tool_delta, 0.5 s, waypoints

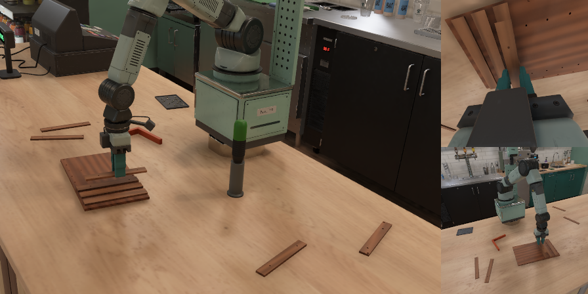R -245 680 1311, 0 100 0, -41 0 91, 23. Camera 736, 2 41 91, 100 -6 0

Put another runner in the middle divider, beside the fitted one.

R525540515499501495487
